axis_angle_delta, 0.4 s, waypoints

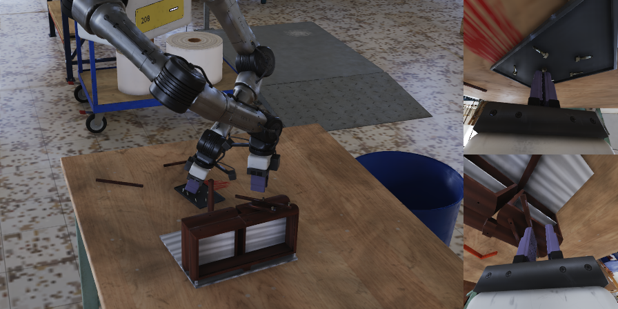R 459 -51 201, -2 -2 -100, -30 95 -2, 20. L 138 76 21, -34 -13 -93, 36 -93 0, 2. Base. Camera 1321 -1507 1174, -49 74 -46, 83 56 2

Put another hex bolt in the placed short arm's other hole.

right position: -1.9 0.8 -0.4; rotation: 0.02 0.02 1.00 29.4
left position: -0.1 0.1 -0.2; rotation: 0.91 0.28 0.31 0.2; gripper: 0.4
base: 0.0 0.0 0.0
